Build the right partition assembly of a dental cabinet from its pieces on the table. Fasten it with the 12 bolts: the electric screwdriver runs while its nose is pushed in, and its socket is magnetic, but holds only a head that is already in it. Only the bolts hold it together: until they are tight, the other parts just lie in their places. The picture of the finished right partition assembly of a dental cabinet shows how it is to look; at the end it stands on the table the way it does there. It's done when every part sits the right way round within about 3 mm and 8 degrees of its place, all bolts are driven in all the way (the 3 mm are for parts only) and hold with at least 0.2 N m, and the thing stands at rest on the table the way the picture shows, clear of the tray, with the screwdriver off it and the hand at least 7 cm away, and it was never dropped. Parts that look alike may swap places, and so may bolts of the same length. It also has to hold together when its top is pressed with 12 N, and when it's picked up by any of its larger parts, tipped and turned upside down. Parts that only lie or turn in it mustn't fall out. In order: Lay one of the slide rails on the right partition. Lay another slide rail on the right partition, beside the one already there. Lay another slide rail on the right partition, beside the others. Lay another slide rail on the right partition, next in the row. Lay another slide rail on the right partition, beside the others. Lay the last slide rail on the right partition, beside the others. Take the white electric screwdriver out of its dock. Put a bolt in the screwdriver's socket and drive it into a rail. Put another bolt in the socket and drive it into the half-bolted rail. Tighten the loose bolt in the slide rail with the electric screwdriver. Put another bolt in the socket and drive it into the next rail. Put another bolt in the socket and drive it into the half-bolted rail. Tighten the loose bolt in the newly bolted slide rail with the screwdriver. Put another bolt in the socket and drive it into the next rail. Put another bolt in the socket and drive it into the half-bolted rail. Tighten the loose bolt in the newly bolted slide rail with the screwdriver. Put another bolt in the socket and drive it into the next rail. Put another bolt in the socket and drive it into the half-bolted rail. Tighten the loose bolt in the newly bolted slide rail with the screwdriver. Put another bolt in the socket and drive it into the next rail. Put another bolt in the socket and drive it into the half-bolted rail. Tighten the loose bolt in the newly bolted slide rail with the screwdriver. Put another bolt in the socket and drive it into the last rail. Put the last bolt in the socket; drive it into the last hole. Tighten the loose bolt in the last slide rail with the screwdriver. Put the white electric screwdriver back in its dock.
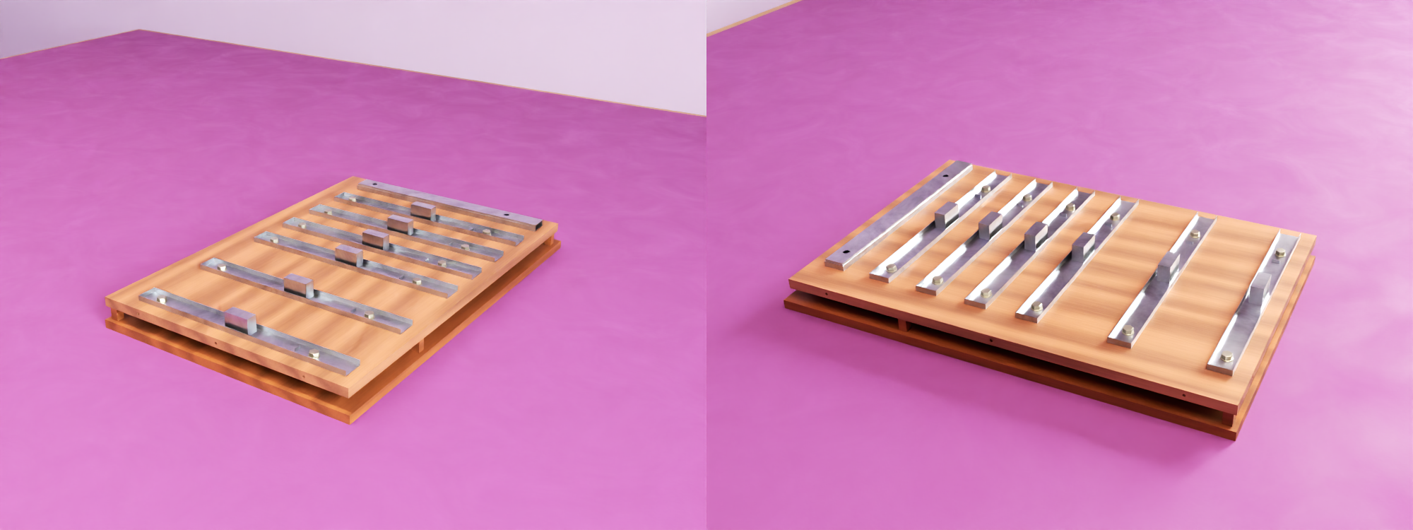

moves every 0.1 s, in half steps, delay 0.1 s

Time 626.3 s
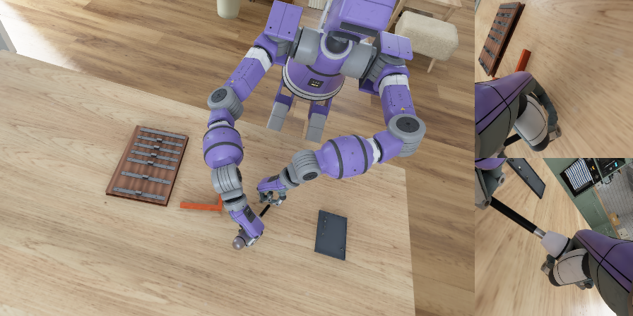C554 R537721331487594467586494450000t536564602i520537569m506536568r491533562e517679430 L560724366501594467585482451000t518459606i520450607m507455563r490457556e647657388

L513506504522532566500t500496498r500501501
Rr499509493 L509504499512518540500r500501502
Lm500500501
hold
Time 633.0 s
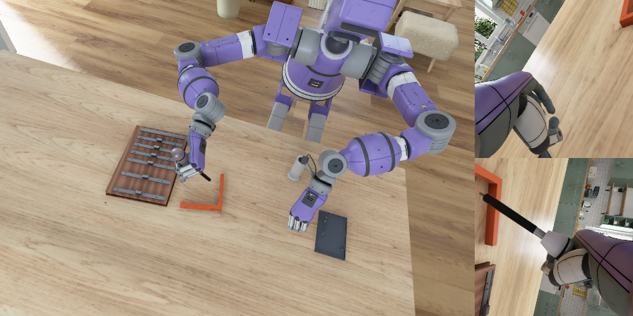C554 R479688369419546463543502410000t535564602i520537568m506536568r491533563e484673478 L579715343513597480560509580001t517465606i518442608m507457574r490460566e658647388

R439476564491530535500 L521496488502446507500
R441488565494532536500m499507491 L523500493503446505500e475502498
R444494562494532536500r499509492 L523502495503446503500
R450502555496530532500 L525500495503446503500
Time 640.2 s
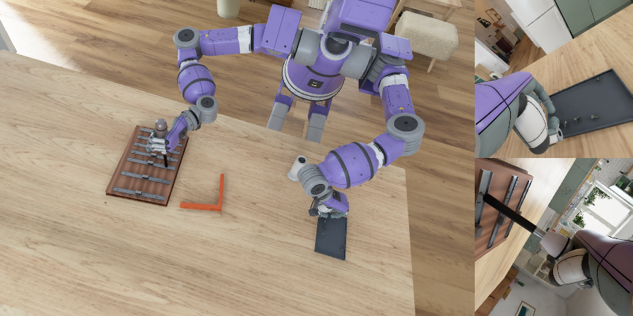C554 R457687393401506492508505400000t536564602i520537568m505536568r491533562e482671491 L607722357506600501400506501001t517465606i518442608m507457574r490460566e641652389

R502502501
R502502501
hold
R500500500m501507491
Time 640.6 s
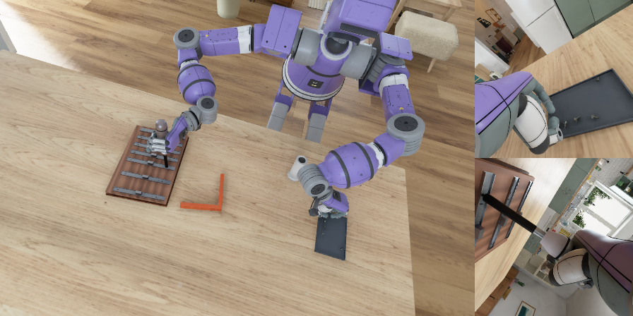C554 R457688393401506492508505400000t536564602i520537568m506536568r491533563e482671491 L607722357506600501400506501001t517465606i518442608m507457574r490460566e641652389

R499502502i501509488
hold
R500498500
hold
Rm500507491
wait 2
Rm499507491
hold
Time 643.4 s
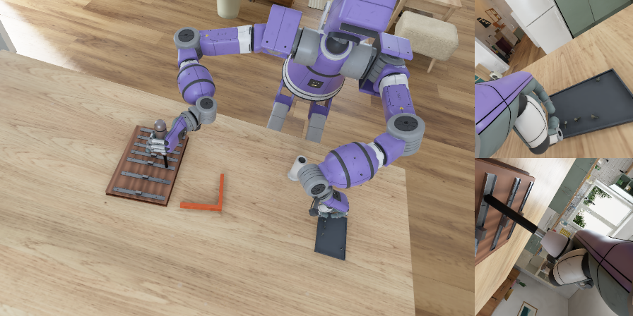C554 R456689393401508492508504400000t535564602i520537568m506536568r491533562e482671492 L607722357506600501400506501001t517465606i518442608m507457574r490460566e641652389

hold
Rm500507491
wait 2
R501504498501496503500
R501502496501492503500
R501502496501492503500m499507491
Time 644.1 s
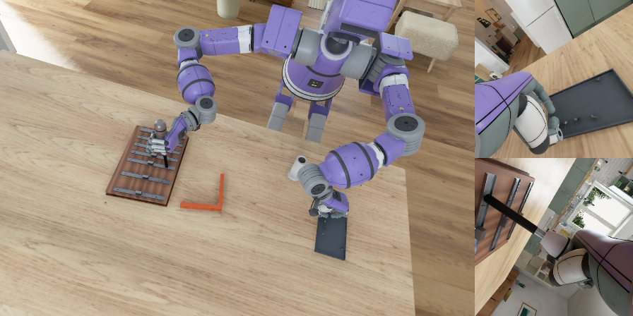C554 R456689392401508490511504401000t535564602i520537568m506536568r491533562e482670492 L607722357506600501400506501001t517465606i518442608m507457574r490460566e641652389

R501502498501494503500
hold
R500502500
R503498499
R503494499
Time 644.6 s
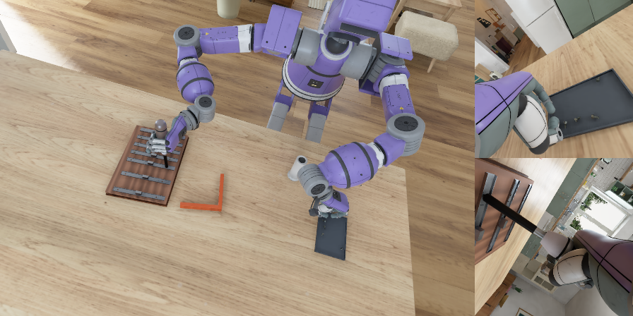C554 R457689392401507487513505401000t535564602i520537568m505536568r491533562e482670493 L607722357506600501400506501001t517465606i518442608m507457574r490460566e641652389

R503486499
R502482501
R500484500m500508491
R500494500
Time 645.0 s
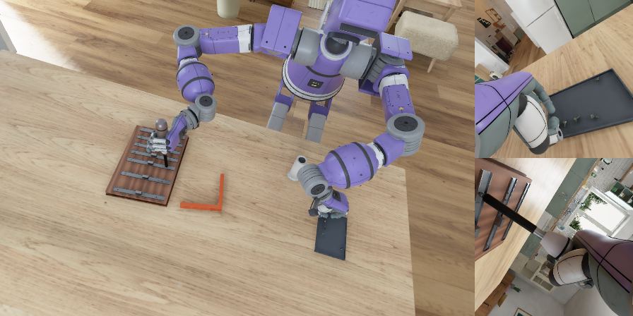C554 R457686392401506487513505401000t535564602i520537568m505536568r491533562e482669493 L607722357506600501400506501001t517465606i518442608m507457574r490460566e641652389

hold
hold
Rm501507491
hold
hold
hold
hold
hold
hold
Rm500507491
hold
hold
Rm499507491
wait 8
Ri502508488
Rm500507491
hold
hold
hold
hold
hold
Ri501508488m501508491
hold
hold
hold
hold
Rm500507491
hold
hold
Rm499507491
hold
Ri500509488
hold
hold
hold
L499502497500498500500
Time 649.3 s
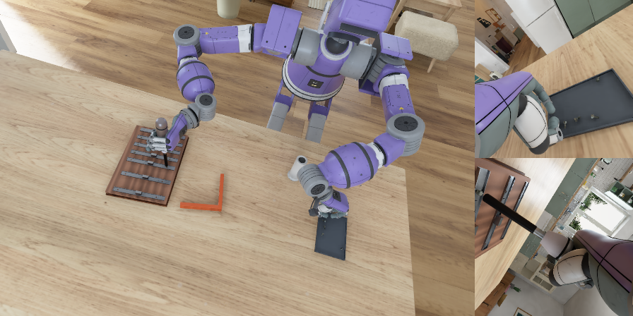C554 R457686392401506487513505401000t535564602i519537568m505536568r491533562e482669493 L607722357506600501400506501001t517465606i518442608m507457574r490460566e641652389

Ri501508488 L498502493499496502500
L498504493499496504500
L498506493501494504500
Ri502508488 L499506491501494503500
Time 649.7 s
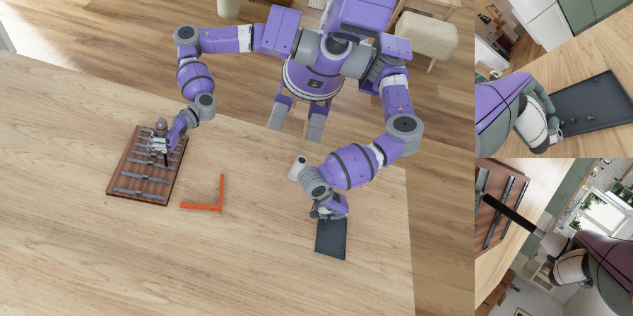C554 R457686392401506487513505401000t535564602i520537568m505536568r491533562e482669493 L606723355504600501400504497001t517465606i518442608m507457574r490460566e640653389

L497506491499496502500
Rm501507491 L496504492499496504500
L496504492499494504500
L498504493499494502500
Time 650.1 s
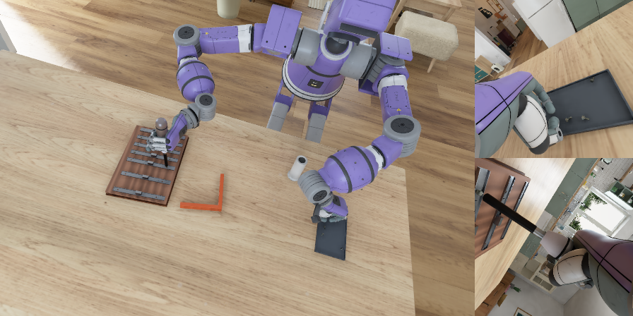C554 R457686392401506487513505401000t535564602i520537568m506536568r491533562e482669493 L606724353501600501400501493001t517465606i518442608m507457574r490460566e639654389

L496506492499494502500
L496506492499494504500
L496506492499494504500
L497504491501496503500
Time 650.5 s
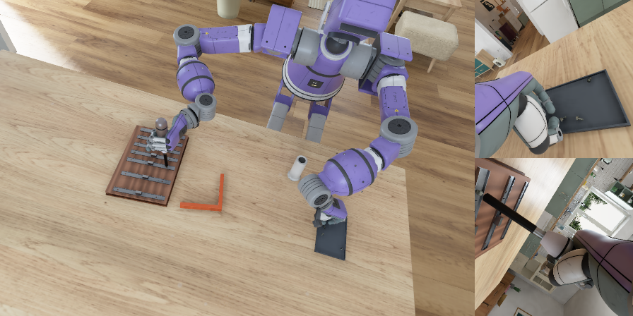C554 R457686392401506487513505401000t535564602i520537568m506536568r491533562e482669493 L605725351499600500401499488001t517465606i518442608m507457574r490460566e638656389

Rm499507491 L497504491501496503500
L497506491499494504500
Ri501509488 L497506491499494504500
L498506493499496502500
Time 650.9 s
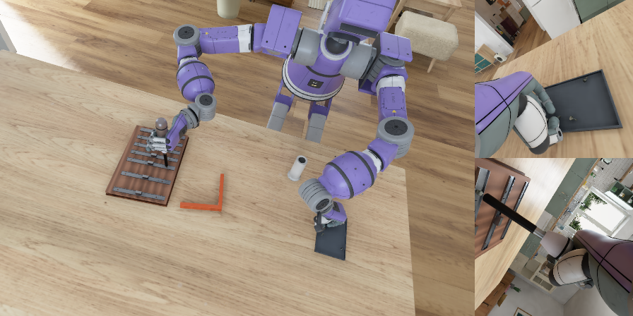C554 R457686392401506487513505401000t535564602i520537568m505536568r491533562e482669493 L604726349497600500401497485001t517465606i518442608m507457574r490460566e636657390

hold
L500504500
L500504500
L500504500
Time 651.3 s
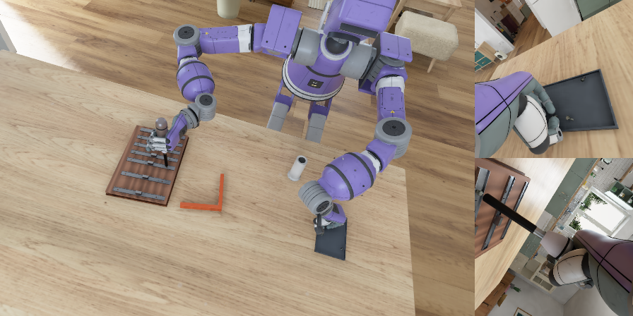C554 R457686392401506487513505401000t535564602i520537568m505536568r491533562e482669493 L604727349497600500401497484001t517465606i518442608m507457574r490460566e635658390

L500504500
L500506500
L500506500
Rm500507491 L500504500
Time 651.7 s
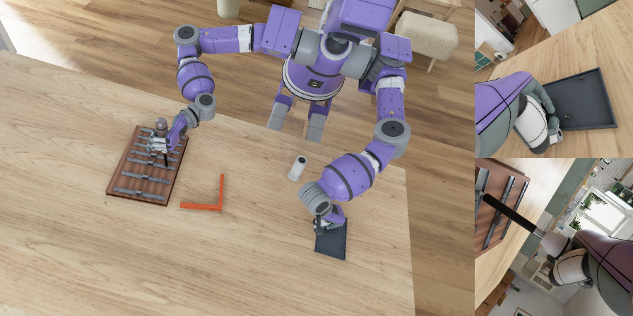C554 R457686392401506487513505401000t535564602i520537568m505536568r491533562e482669493 L604728349497600500401497484000t517465606i518442608m507457574r490460566e635659390

Rr500509493 L500504500
L502506501i500499500
L500500500
hold
Rr499509492 Lt500500501
hold
hold
Rm501507491
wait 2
L502502501t500501500
Lt500496500i501505500
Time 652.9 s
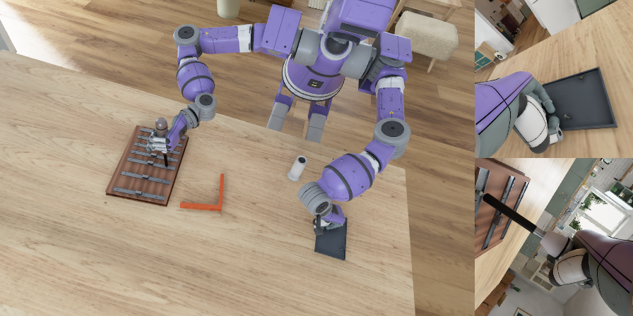C554 R457686392401506487513505401000t535564602i520537568m506536568r491533562e482669493 L604728349497600500401497484000t518464606i518441608m507457574r490460566e635659390

Li500505500
Rm500507491 Li500505500
Lt500497500i500505500
Rm499507491 L499500502t500497500
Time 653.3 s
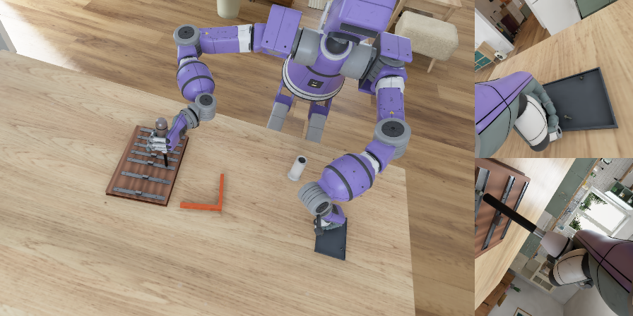C554 R457686392401506487513505401000t535564602i520537568m506536568r491533562e482669493 L604728349497600500401497484000t518461606i519446608m507457574r490460566e635659390

L500494500t500501500i500501500
L500490500t500499498i500502498r500500499
Ri501509488 L500484500t500497497i501504497m500500497r500500497
L500486500t500494497i501505497
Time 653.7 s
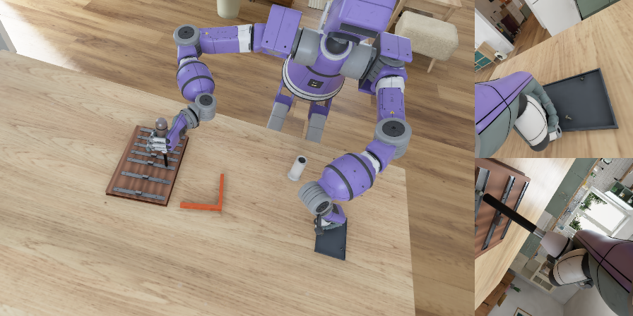C554 R457686392401506487513505401000t535564602i520537568m505536568r491533562e482669493 L604727349497600500401497484000t518461606i519447608m507457574r490460566e636658390

Li501505498m500500497r500500497
Lm500500497r500500497
Lm500500497
Rr499509492 Lm500500497r500500497
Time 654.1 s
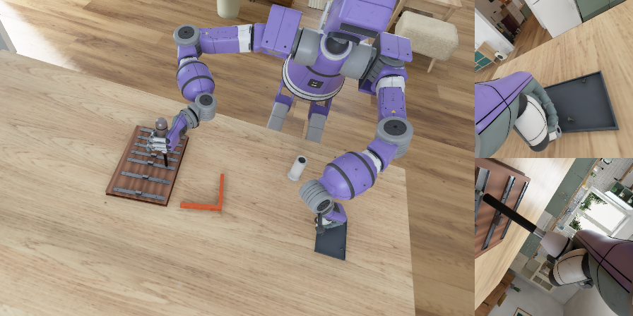C554 R457686392401506487513505401000t535564602i520537568m505536568r491533562e482669493 L604725349497600500401497484000t517460606i519447608m507457570r490460562e636657390

Lm500500497r500499497
Lm500500497
Li501505497m500500497r500499497
Lm500500497r500499498
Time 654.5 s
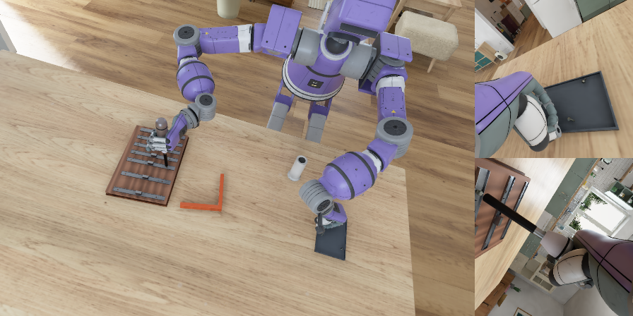C554 R457686392401506487513505401000t535564602i520537568m505536568r491533562e482669493 L604725349497600500401497484000t517460606i519447608m507457566r490459558e636657390

Lm500499498
Lt501495498r500499499
Lm500499499r500499499
Lm500499499r500499499
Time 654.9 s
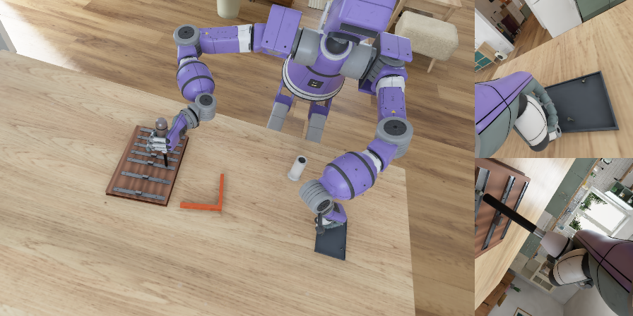C554 R457686392401506487513505401000t535564602i520537568m505536568r491533562e482669493 L604725349497600500401497484000t517460607i519447608m507456563r490458556e636657390

hold
hold
Rm500508491
Rr498509493
hold
hold
hold
Rm501507491r499509492
hold
Rr500509492
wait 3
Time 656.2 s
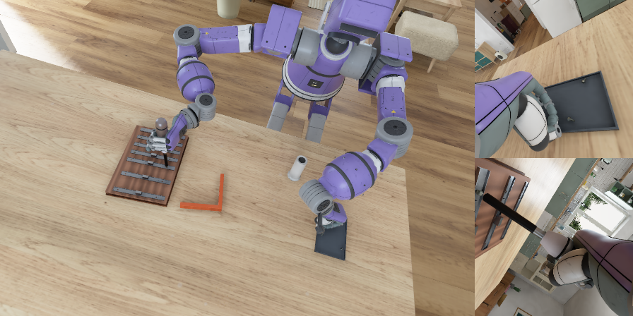C554 R457686392401506487513505401000t535564602i520537568m505536568r491533562e482669493 L604725349497600500401497484000t517460607i519447608m507455563r490457556e636657390

Rm500507491
hold
hold
Rm499507491
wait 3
R503498499
R505496497499498496500 L500496500
R513496487501494490500 L500492500500504500500
R526492473502486482500 L500488500500512500500
R539490458504480474500 L502486501499520497500
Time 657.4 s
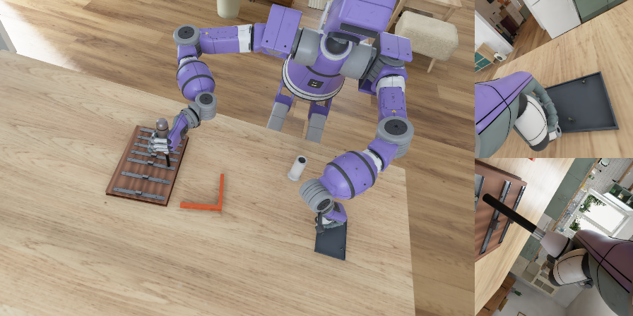C554 R460686388403513482519505402000t535564602i520537568m505536568r491533562e482669492 L604724349497600500401497489000t517460607i519447608m507455563r490457556e637656389

R549496449507476466500m500507491 L502488501499532496500t502496498
R557504441508472463500 L501492498500544494500
R564510435508470463500 L501496498498552493500
R565518431510470463500 L503498499498554493500i501505496e524474497
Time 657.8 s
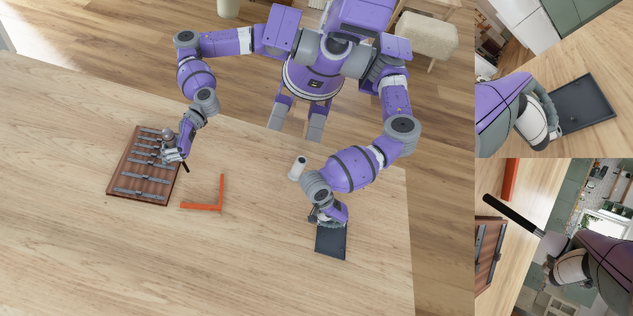C554 R472687376414537466538503408000t535564602i520537568m505536568r491533562e482671485 L604722349501600500402501518000t518460607i519448608m507455563r490457556e641653389

R567526430512470464500 L503498499498556493500
R567528431513472466500 L501498496499554496500
R570530435514474469500e516508438 L501500498499554497500t500496498
R573528438514476471500m501507491 L503500499501556498500
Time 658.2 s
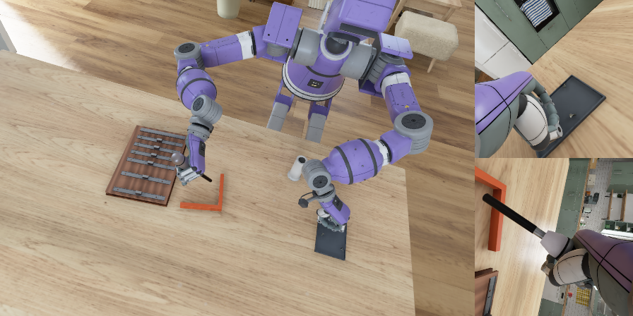C554 R487695360434560455557500418000t535564602i520537568m505536568r491533562e486674472 L605722348504600497418505557000t519460607i520448608m507455563r490457556e647648388

R574528440515476473500 L504500499500556500500
R574532440517476474500 L505500497500554500500e547480503
R576528441516476476500 L503500497500554500500
R578530443516478476500 L503500499499554502500
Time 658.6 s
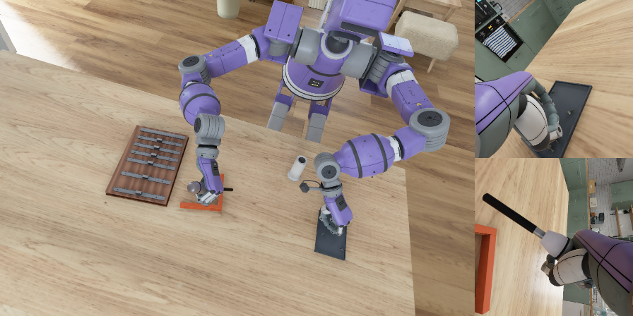C554 R504702347454576453570498429000t535564602i520537568m506536568r491533562e492675456 L605722347504600496448506585000t519460607i520448608m507455563r490457556e657644389

R577532445518478478500 L504500499499554502500
R576534447519478481500m500507491 L503498497500556500500e552486509
R578536450519478481500 L503500497500556500500
R574542455519480481500 L503498499501556498500
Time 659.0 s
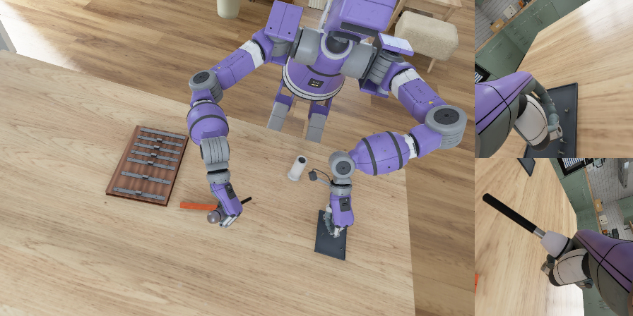C554 R522711335474587459580496441000t535564602i520537568m506536568r491533562e504678440 L606722347502600495487506599000t519460607i520448608m507455563r490457556e668642391

R566536465516484484500 L503496499503554499500
R562540478515486488500m499507491 L503500499503554497500e549510512
R542530493509492492500e533502475 L503500497504554495500
R528520503505496497500r499509493 L501500496505554491500e525498508
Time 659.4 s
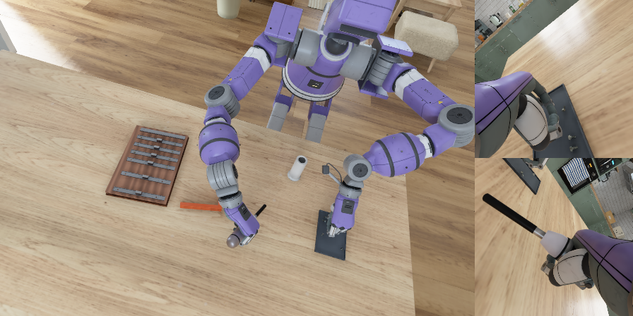C554 R535719330486593466586494448000t535564602i520537568m505536568r491533562e516678430 L607722347503600496528503596000t519460607i520448608m507455563r490457556e677642393

R515508507501498498500 L499498496508554488500e517502506
R508510509 L503504499511552487500
L497496497513550487500
L489486501511550487500
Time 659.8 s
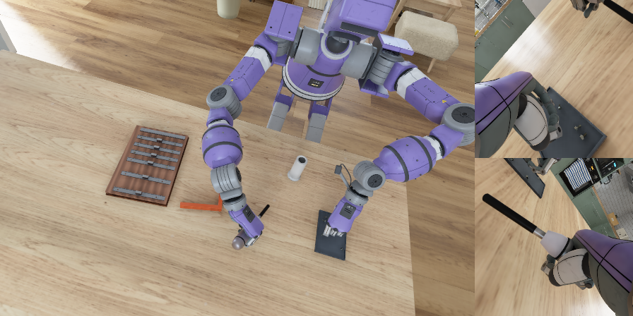C554 R537721331487593466586493449000t535564602i520537568m505536568r491533562e516679430 L607722346511599501562492578000t519460607i520448608m507455563r490457556e679641394

R500498500 L475474511508552488500
R502498501502500501500 L462466519504552489500
R502498501m500508491 L447466527501554490500
L441472531497554491500
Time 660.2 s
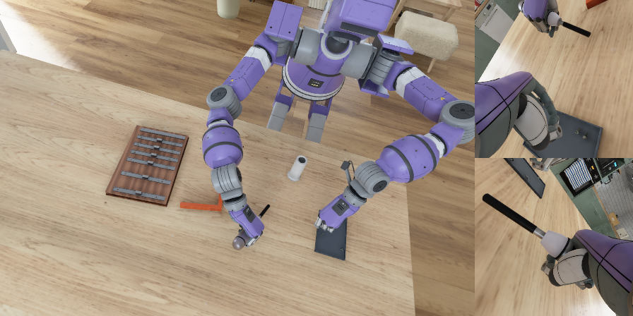C554 R537721331487593467586494449000t535564602i520537568m505536568r491533562e517679430 L599715349520598498586484548000t519460607i520448607m507455563r490457556e673639392

L438484534495556496500
L436494536494558500500t500495497e467510491
L438502536492558504500
Rm501507491 L437502538491560508500
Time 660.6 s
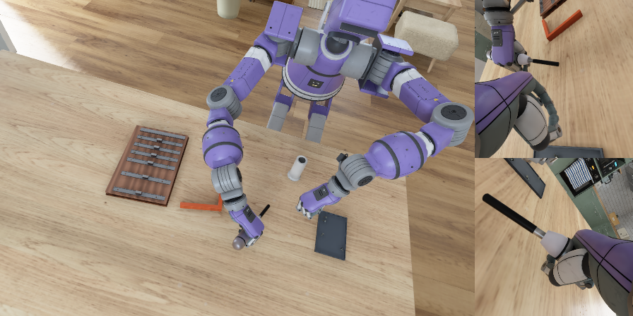C554 R537721331487594467586494449000t535564602i520537568m505536568r491533562e516679430 L585714357517597485598484510000t519460607i520448607m507455563r490457556e666641390

L439502537490558511500
L444506534490558511500
R500498500500500500500 L440514535491558514500e473542493
L441524531491554516500
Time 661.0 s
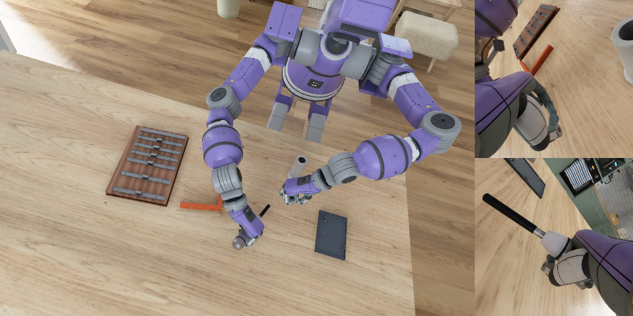C554 R537721331487593467586494449000t535564602i520537568m506536568r491533562e516679430 L571715364500597475594492468000t519460607i520448607m507455563r490457556e661649389

Ri502508488r499509492 L445534520492548516500i500505498
L455538508493538515500
L465532497494524513500
Rm500508492 L478520491496512511500
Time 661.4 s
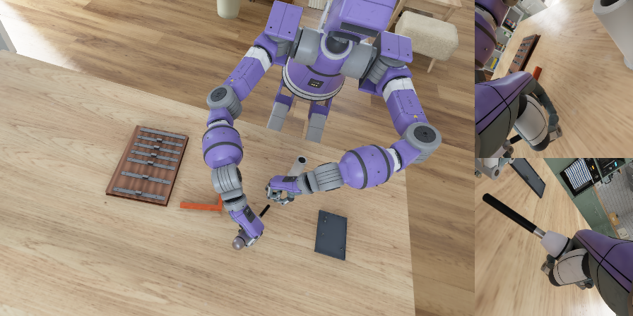C554 R537721331487593467586494449000t536564602i520537568m506536568r491533562e516679430 L560723366481594472581499442000t518460607i519448608m507455563r490457556e655661388

L490512491496504513500
Rm499508492 L497506495494500517500
Lt500495497
L500498500499500504500
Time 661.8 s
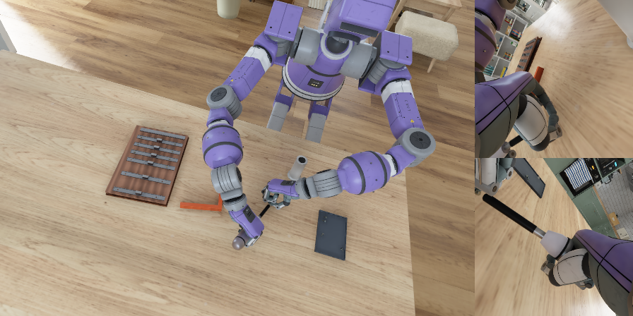C554 R537721331487593467586494449000t536564602i520537568m505536568r491533562e516679430 L559724365473591470581505441000t518460607i519448608m507455563r490457556e657666389

L498500499
Ri501509489 L500500500
hold
Rm500507491
hold
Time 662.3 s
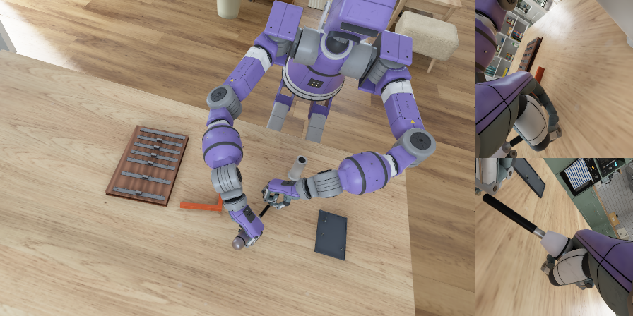C554 R537721331487593467586494449000t535564602i520537568m505536568r491533562e516679430 L559723364472591470581505441000t518460607i519448608m507455563r490457556e657666389

hold
hold
hold
Rr499509493
hold
hold
hold
Lt499495497
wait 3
Lt500495497
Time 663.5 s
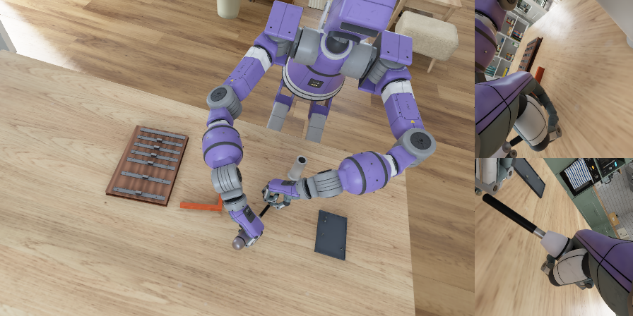C554 R537721331487593467586494449000t535564602i520537568m505536568r491533562e516679430 L559723364472591470581505441000t518460607i519448608m507455563r490457556e657666389

hold
Rm501507491 L500498500500502506500t500493496i501506496m500500501
Ri501508488 L502498501501510530500t501490494i502509494r500500501e530544510
L502498501501516553500t501489493i502510493
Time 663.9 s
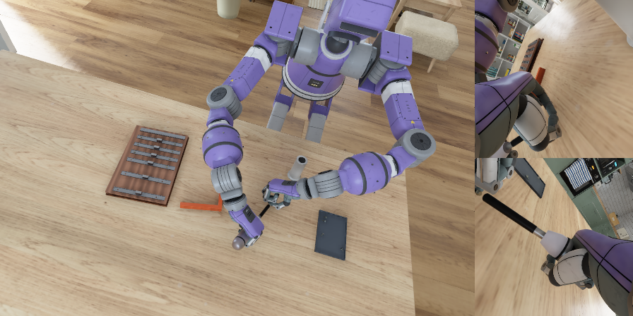C554 R537721331487593467586494449000t535564602i520537568m506536568r491533562e516679430 L558723365459587472576516438000t518460607i519448608m507455563r490457556e659669390

L504500495501516566500
L503502491504512564500m500500499
Rm500507491r499509492 L501502490505508544500r500500499
L498500493503504522500
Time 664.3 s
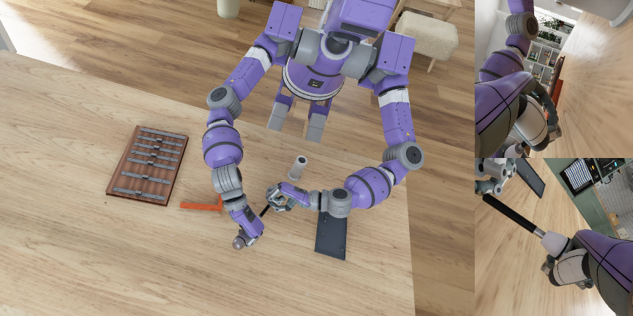C554 R537721331487593467586494449000t535564602i520537568m506536568r491533562e516679430 L557722363427565479560544433000t518460607i520448608m507455563r490457556e664690398

L497496497502502507500
L499498497
L499500497503502497500
L499500497506504494500
